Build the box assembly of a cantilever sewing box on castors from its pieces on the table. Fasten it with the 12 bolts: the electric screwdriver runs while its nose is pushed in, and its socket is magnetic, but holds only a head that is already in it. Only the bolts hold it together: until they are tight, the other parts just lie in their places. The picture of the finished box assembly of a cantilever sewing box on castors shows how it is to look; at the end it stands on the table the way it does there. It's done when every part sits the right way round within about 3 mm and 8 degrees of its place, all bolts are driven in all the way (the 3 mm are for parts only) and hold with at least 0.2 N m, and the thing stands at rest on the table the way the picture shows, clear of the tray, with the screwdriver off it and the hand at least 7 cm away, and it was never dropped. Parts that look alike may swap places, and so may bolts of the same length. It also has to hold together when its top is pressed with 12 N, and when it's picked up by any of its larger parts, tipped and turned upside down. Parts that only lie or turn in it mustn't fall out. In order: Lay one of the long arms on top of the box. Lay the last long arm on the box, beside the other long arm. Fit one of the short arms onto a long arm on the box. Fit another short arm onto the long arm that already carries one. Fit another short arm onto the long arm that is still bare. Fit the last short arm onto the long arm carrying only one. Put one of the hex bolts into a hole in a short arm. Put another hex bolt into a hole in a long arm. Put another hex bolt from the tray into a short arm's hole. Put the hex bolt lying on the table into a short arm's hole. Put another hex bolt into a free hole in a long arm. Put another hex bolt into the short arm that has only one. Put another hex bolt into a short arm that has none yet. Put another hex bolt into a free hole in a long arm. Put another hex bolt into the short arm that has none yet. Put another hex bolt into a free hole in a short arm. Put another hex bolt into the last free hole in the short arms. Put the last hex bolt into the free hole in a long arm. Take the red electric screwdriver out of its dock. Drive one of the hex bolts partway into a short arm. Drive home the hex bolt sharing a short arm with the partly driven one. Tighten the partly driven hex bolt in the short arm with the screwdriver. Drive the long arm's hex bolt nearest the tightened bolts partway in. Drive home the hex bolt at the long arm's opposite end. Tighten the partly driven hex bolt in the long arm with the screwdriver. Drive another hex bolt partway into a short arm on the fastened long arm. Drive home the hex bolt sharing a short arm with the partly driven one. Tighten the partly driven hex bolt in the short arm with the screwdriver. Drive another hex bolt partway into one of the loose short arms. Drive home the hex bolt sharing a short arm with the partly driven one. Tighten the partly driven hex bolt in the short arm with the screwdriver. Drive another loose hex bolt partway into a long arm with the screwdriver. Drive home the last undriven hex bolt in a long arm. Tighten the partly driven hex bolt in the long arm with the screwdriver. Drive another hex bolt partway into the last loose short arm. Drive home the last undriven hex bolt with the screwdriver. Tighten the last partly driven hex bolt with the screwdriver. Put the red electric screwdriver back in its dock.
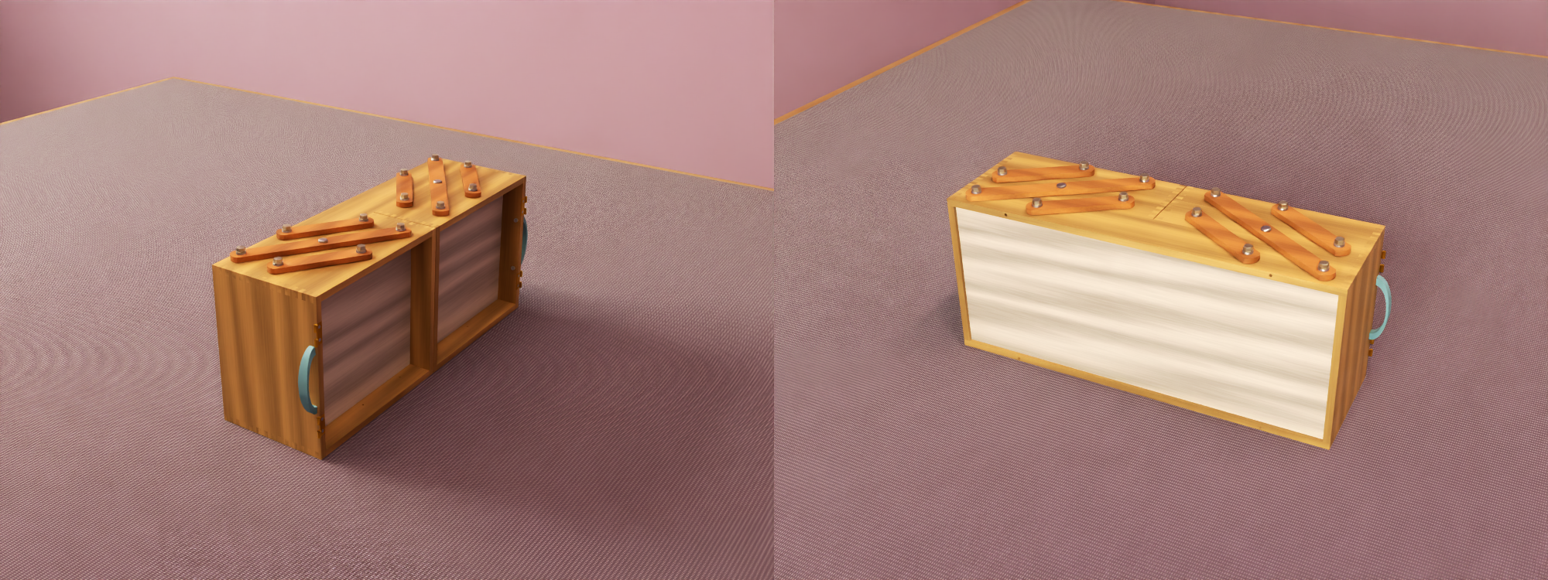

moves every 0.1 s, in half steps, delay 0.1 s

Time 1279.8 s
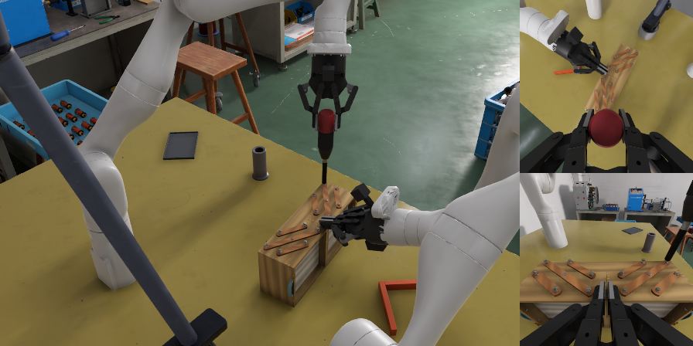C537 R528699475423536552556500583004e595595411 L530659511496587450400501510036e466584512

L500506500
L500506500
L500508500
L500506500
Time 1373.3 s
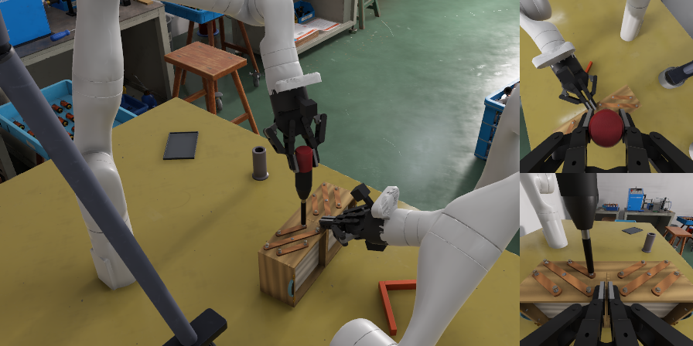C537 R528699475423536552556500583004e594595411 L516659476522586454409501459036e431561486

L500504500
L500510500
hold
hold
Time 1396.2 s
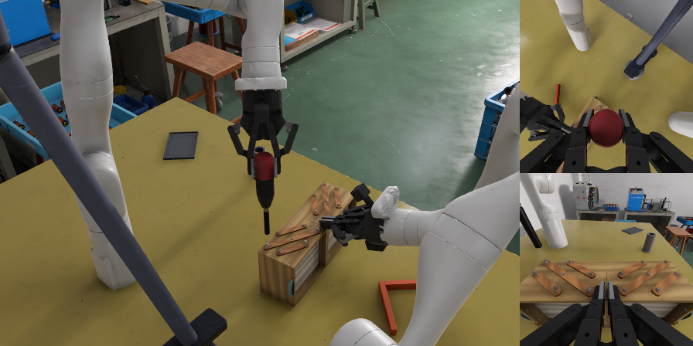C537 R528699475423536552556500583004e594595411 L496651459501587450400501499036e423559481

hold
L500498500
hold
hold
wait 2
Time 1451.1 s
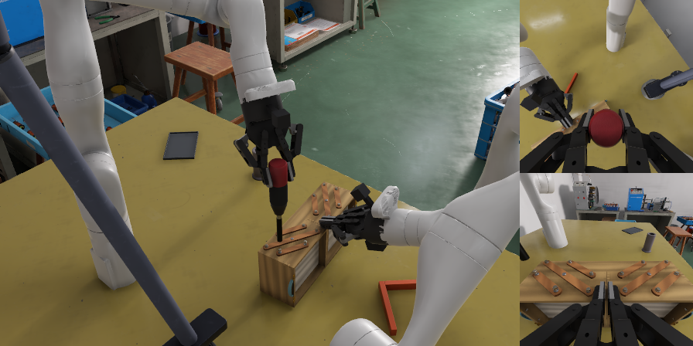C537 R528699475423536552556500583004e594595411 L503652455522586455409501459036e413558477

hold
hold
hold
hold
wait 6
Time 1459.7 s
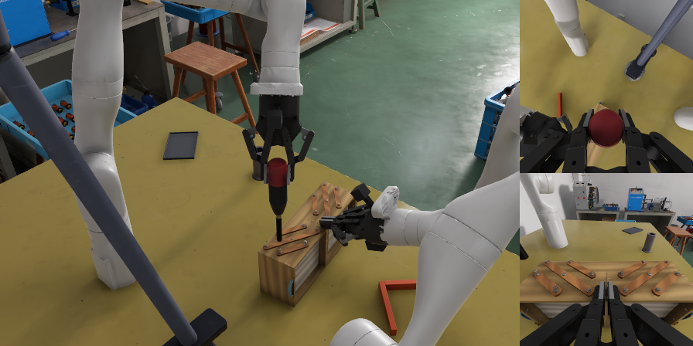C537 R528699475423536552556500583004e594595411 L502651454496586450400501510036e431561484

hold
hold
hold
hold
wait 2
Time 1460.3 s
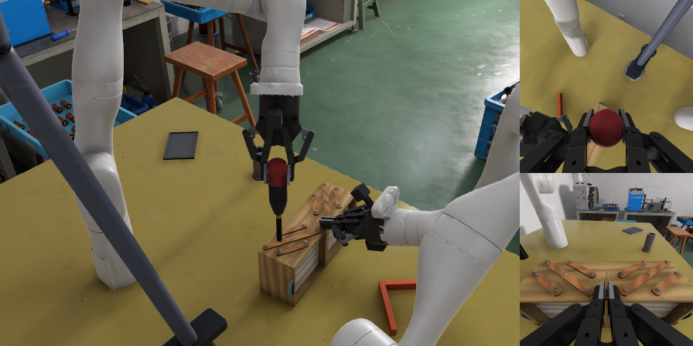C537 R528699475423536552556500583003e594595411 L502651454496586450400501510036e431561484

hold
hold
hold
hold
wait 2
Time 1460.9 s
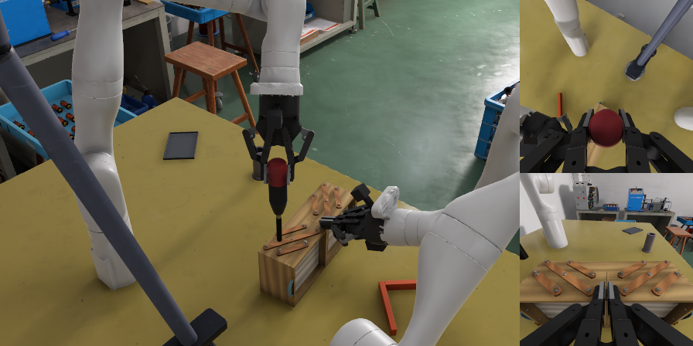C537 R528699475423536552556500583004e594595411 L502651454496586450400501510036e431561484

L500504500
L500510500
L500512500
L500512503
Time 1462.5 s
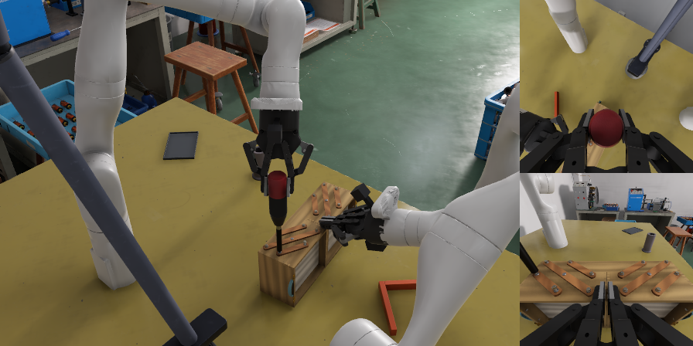C537 R528699475423536552556500583003e594595411 L502659455496586450400502510036e433561485

hold
hold
hold
hold
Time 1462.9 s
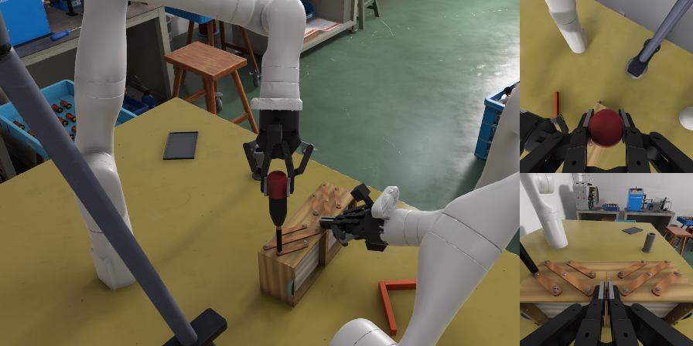C537 R528699475423536552556500583004e594595411 L502659455496586450400502510036e433561485

hold
hold
hold
hold
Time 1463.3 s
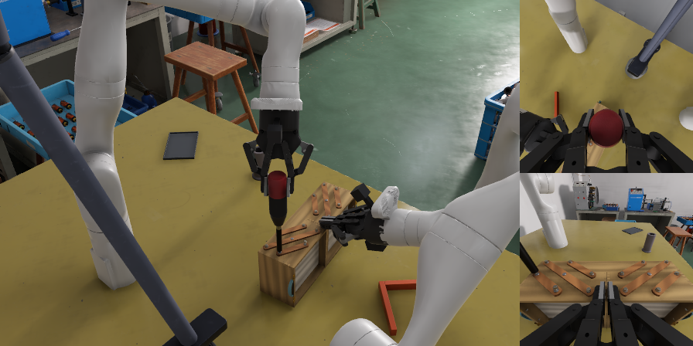C537 R528699475423536552556500583004e594595411 L502659455496586450400502510036e433561485

R501508498
R501512498 L502498501
R500512500
L502500501
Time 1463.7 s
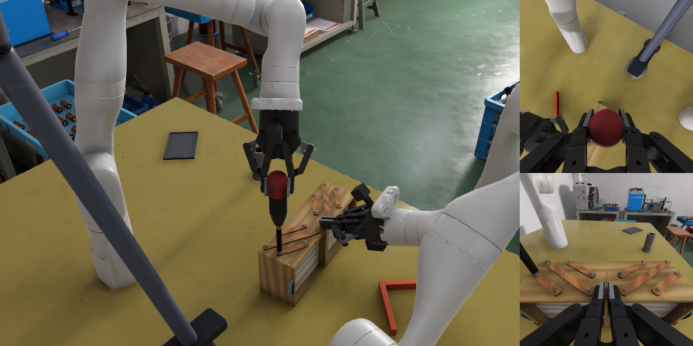C537 R528699475423536552556500583004e594595411 L502659455496586450400502510036e433561485

R500508497 L500500500
R500510497
hold
hold
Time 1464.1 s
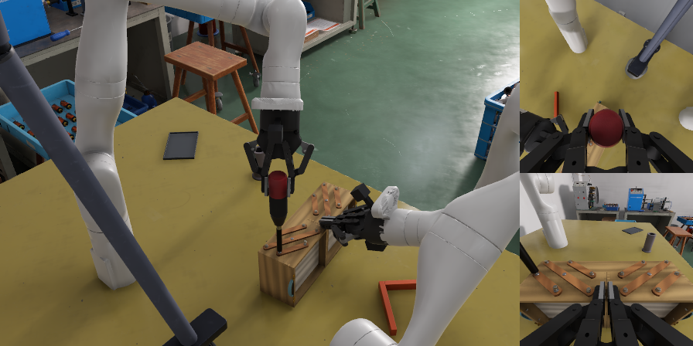C537 R528699475423536552556500583003e594595411 L502659455496586450400501510036e434561485

hold
R501508498
R500510497
R501508498
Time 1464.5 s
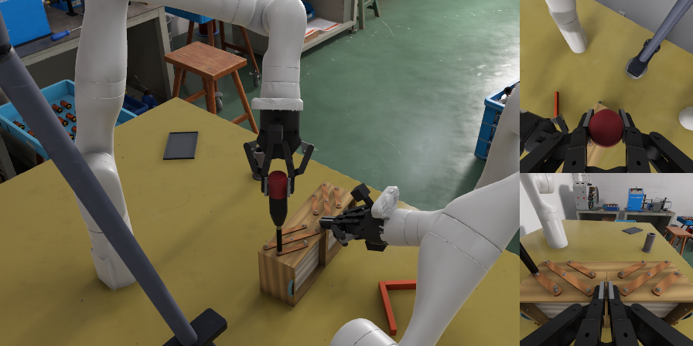C537 R528699475423536552556500583003e594595411 L502659455496586450400501510036e433561485

R501510498
hold
R500508497
R500512497
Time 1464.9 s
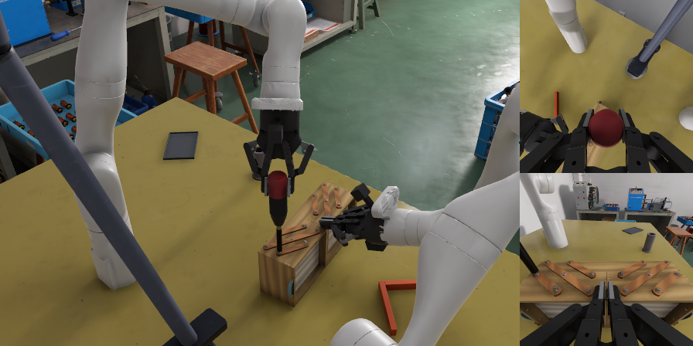C537 R528699475423536552556500583004e594595411 L502659455496586450400501510036e433561485

hold
R500510497
hold
hold
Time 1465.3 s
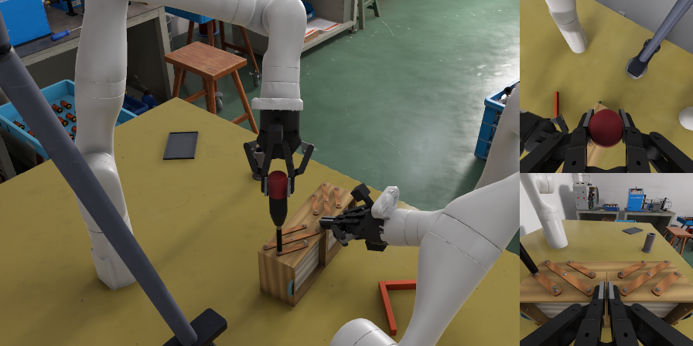C537 R528699475423536552556500583003e594595411 L502659455496586450400501510036e433561485

L500502500
R501508498 L500508500
R500510497 L500512500
hold
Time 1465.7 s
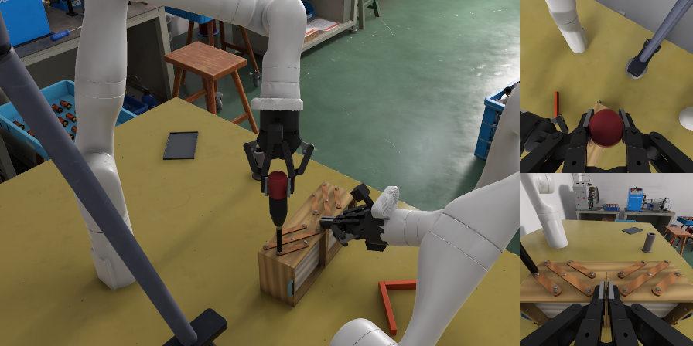C537 R528699475423536552556500583004e594595411 L502659455496586450400501510036e433561485

L500508500
hold
hold
hold
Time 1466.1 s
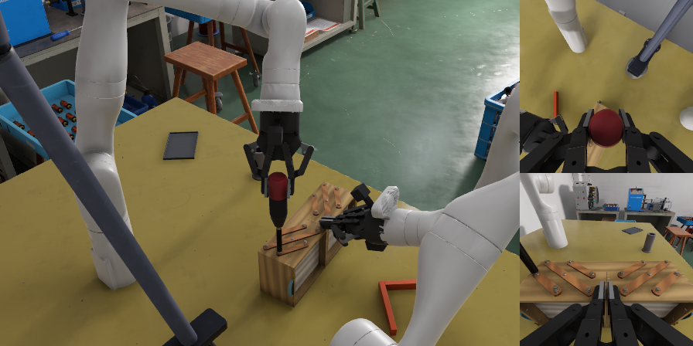C537 R528699475423536552556500583004e594595411 L502659455496586450400501510036e434561485

hold
hold
hold
hold
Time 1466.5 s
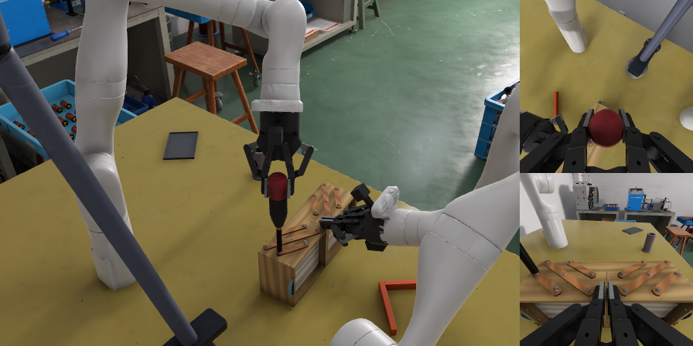C537 R528699475423536552556500583004e594595411 L502660455496586450400501510036e434561485

hold
hold
L500508500
hold
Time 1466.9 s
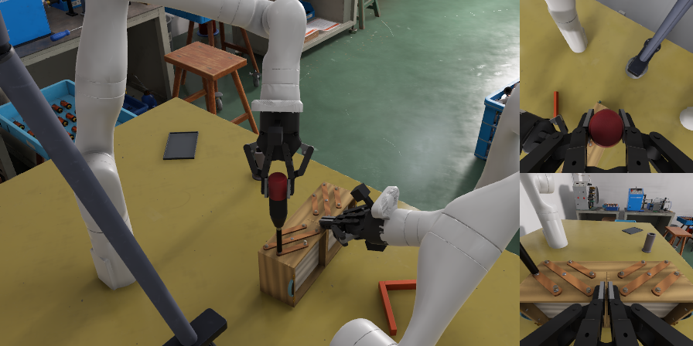C537 R528699475423536552556500583004e594595411 L502660455496586450400501510036e434561485

hold
hold
hold
hold
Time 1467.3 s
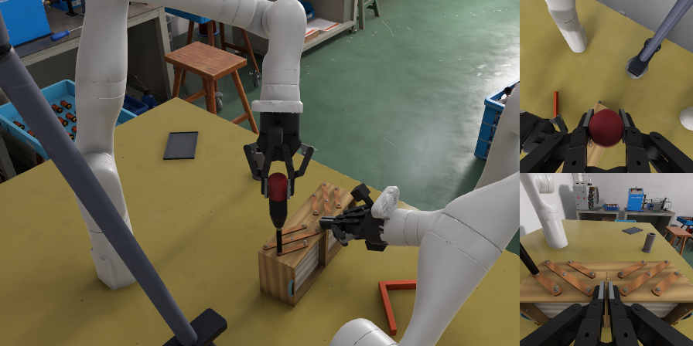C537 R528699475423536552556500583004e594595411 L502660455496586450400501510036e434561485

hold
hold
hold
L500500500
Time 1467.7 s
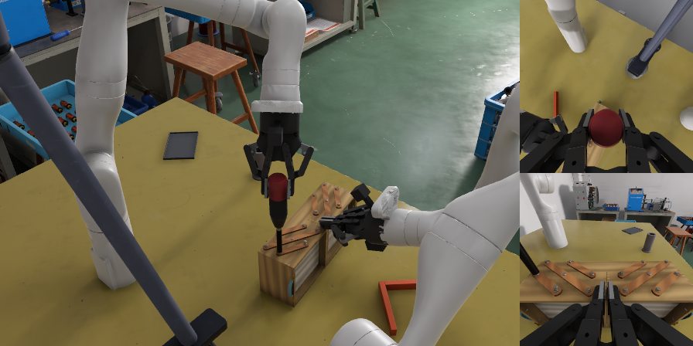C537 R528699475423536552556500583004e594595411 L502660455496586450400501510036e434561485

L499496502
L499496502
hold
hold
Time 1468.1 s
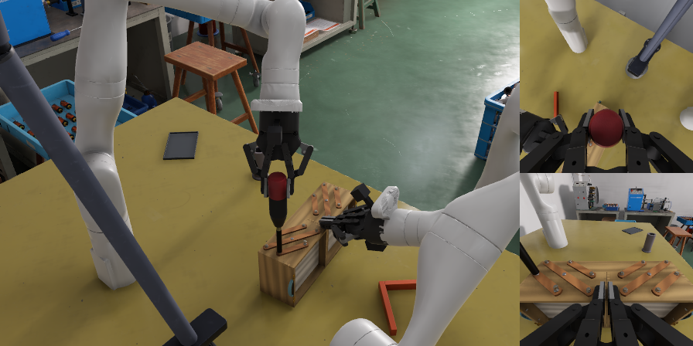C537 R528699475423536552556500583004e594595411 L502659455497586450400502510036e433561485

hold
hold
hold
hold
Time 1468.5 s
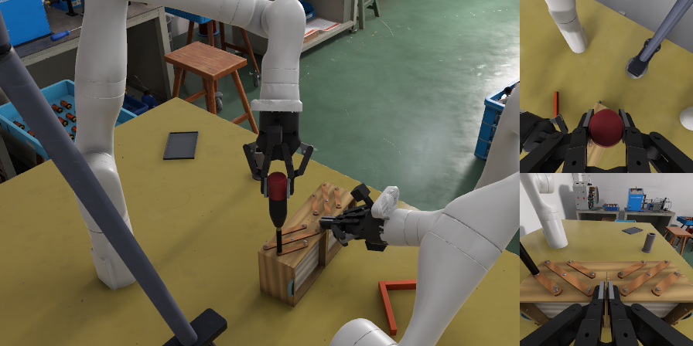C537 R528699475423536552556500583004e594595411 L502659455497586450400502510036e433561485

hold
L500498500
L500496500
L500492500
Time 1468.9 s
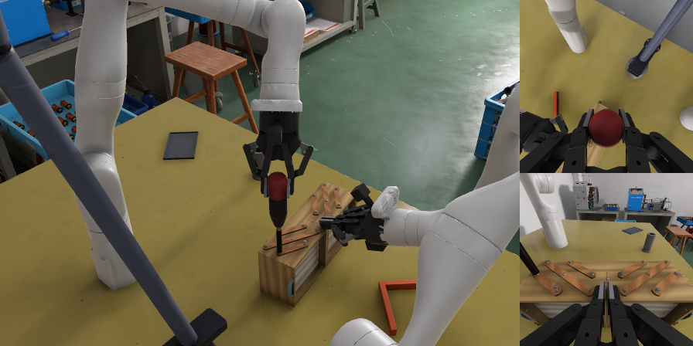C537 R528699475423536552556500583004e594595411 L502659455497586450400502510036e433561485

L500486500
L500478500
L503474502
R501508498 L509472504
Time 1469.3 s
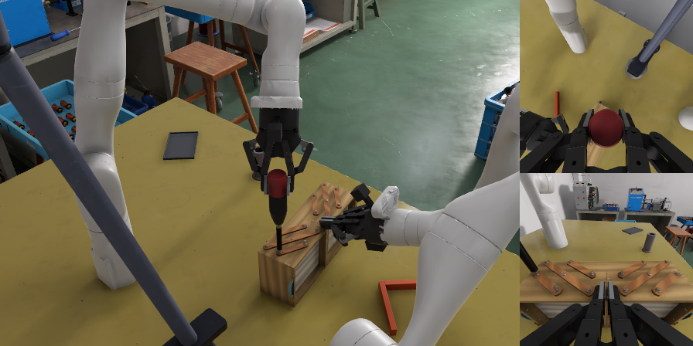C537 R528699475423536552556500583003e594595411 L502657455496587450400501510036e433561485

R501510498 L521474509
L535478514
L547484518
L550490520
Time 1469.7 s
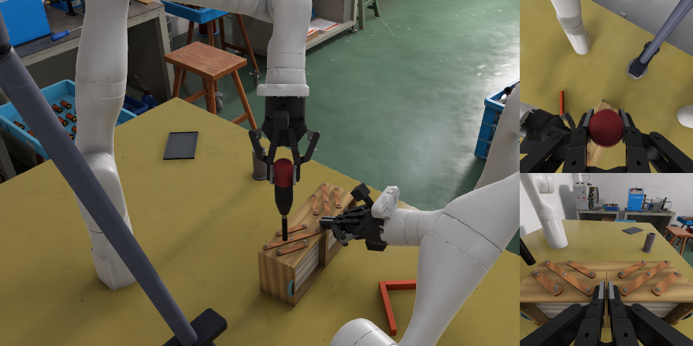C537 R528699475423536552556500583004e594595411 L506652456496587450400501510036e435562485

L542494517
L530496513
L518496506
R500510497 L508498503
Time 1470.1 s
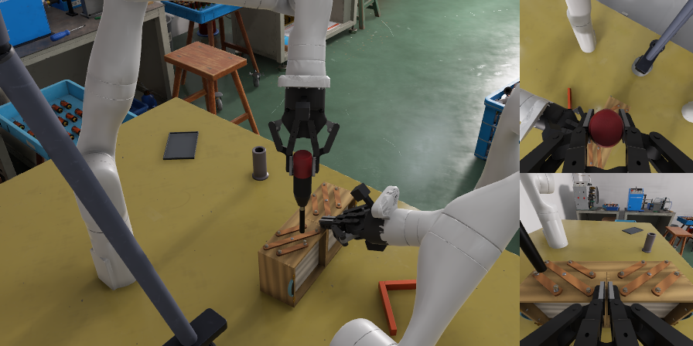C537 R528699475423536552556500583004e594595411 L515651460496586450401501510036e443565488

L503498502
hold
hold
hold
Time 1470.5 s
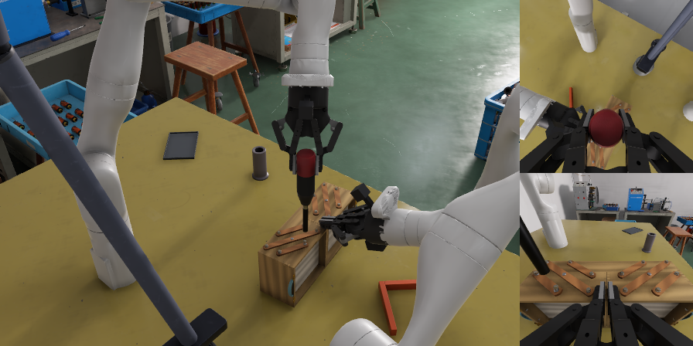C537 R528699475423536552556500583004e594595411 L516650460496586450400502510036e444565489

hold
hold
hold
hold
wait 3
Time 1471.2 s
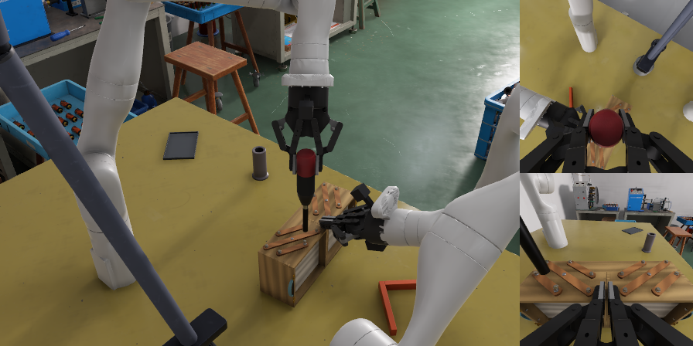C537 R528699475423536552556500583004e594595411 L516650460496586450400501510036e444565489

hold
hold
hold
hold
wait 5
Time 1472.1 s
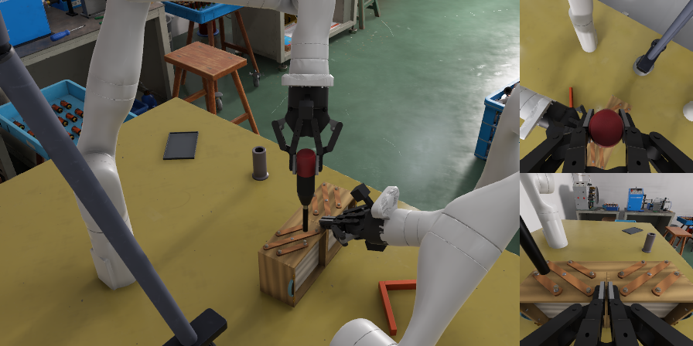C537 R528699475423536552556500583004e594595411 L516650460496586450400501510036e444565489

hold
hold
hold
hold
hold
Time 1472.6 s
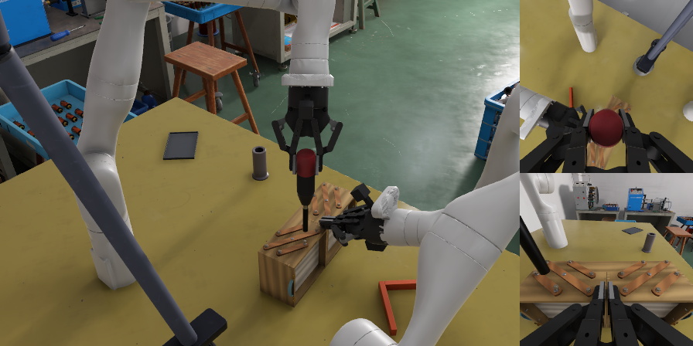C537 R528699475423536552556500583004e594595411 L516650460496586450400501510036e444565489

hold
hold
hold
hold
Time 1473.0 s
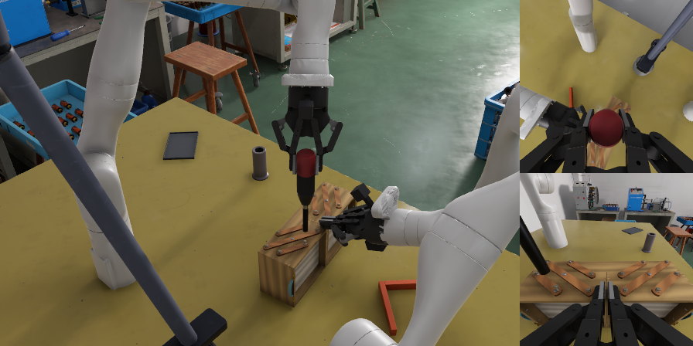C537 R528699475423536552556500583003e594595411 L516650460496586450400501510036e444565489

hold
hold
hold
hold
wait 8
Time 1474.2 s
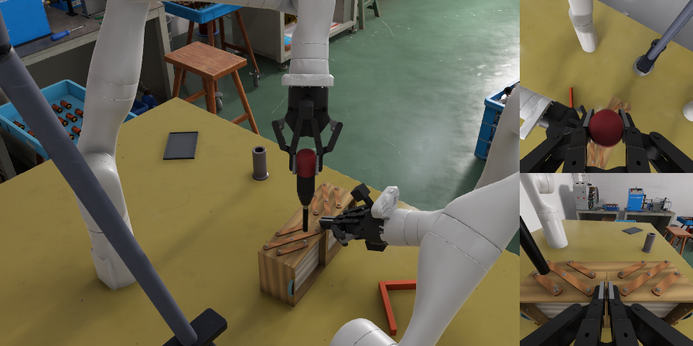C537 R528699475423536552556500583004e594595411 L516650460496586450400501510036e444565489

hold
hold
hold
hold
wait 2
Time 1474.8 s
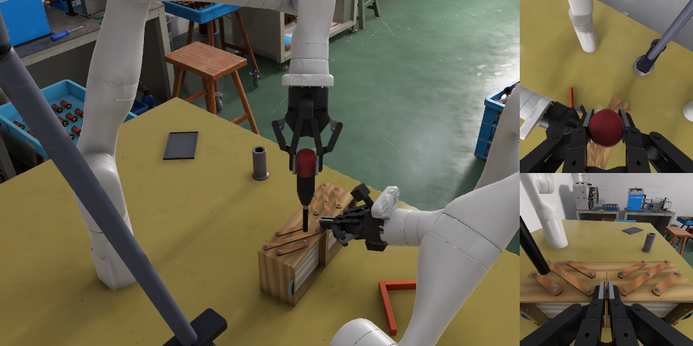C537 R528699475423536552556500583003e594595411 L516650460496586450400501510036e444565489

hold
hold
hold
hold
hold
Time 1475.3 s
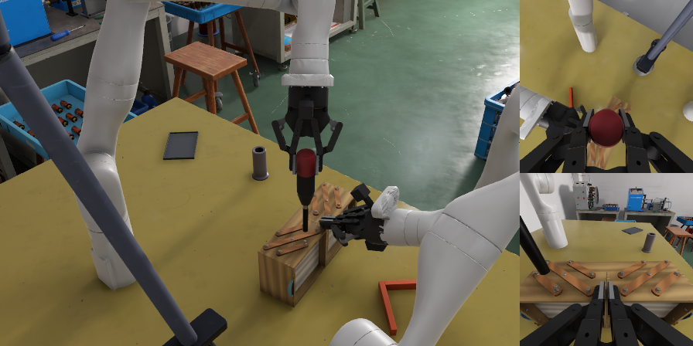C537 R528699475423536552556500583003e594595411 L516650460496586450400501510036e444565489

hold
hold
hold
hold
hold
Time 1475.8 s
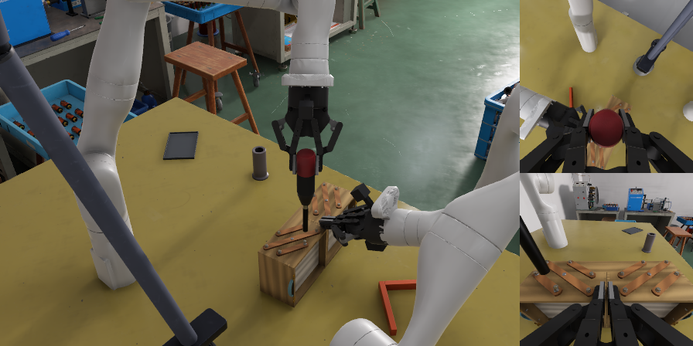C537 R528699475423536552556500583004e594595411 L516650460496586450400501510036e444565489

hold
hold
hold
hold
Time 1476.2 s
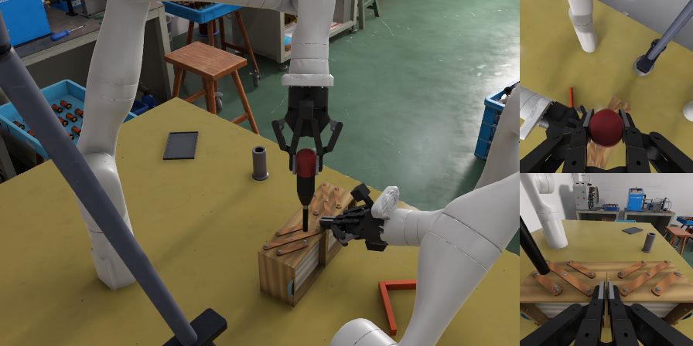C537 R528699475423536552556500583004e594595411 L516650460496586450400501510036e444565489

hold
hold
hold
hold
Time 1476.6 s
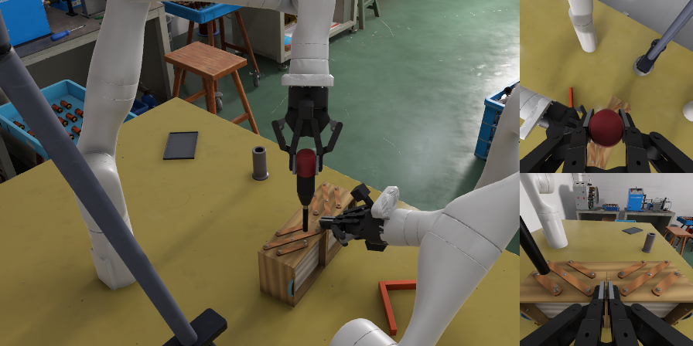C537 R528699475423536552556500583004e594595411 L516650460496586450400501510036e444565489

hold
hold
L500500500
L500504500
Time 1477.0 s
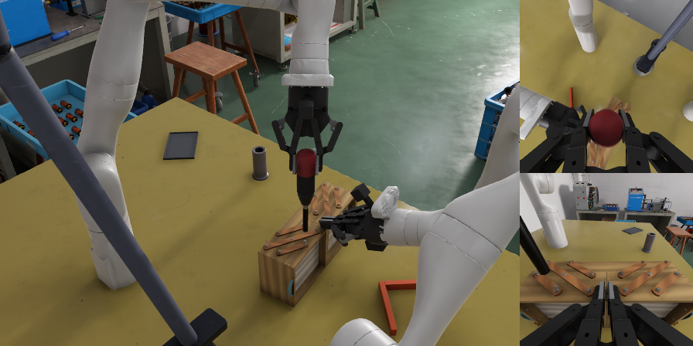C537 R528699475423536552556500583004e594595411 L516650460496586450400501510036e444565489

L499510502
L499514502
L499514502
L499512502
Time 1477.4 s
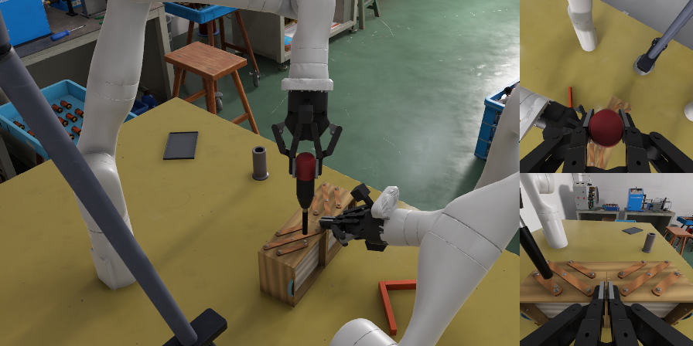C537 R528699475423536552556500583004e594595411 L516653460496586450400501510036e444565489

L500512503
L500512503
L499512502
L499512502
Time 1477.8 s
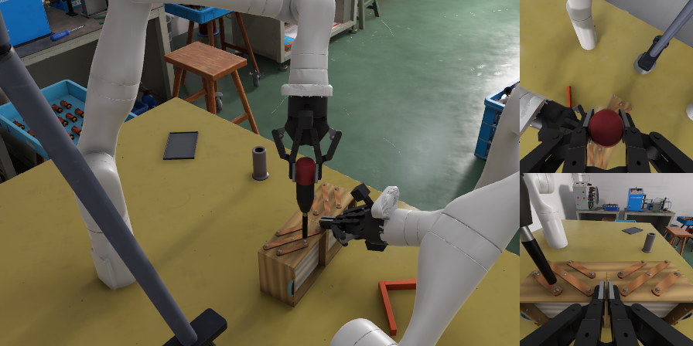C537 R528699475423536552556500583004e594595411 L516656461496586450400501510036e445565489

R501508498 L499510502
R501510498 L500506500
L500502500
hold
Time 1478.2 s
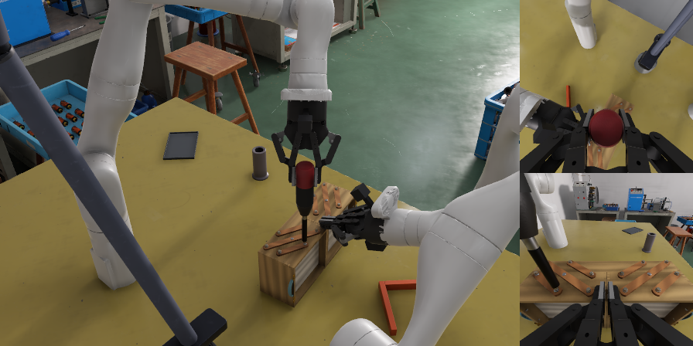C537 R528699475423536552556500583004e594595411 L516658461496586450400501510036e445565489

hold
R501508498
R500512497
R501508498
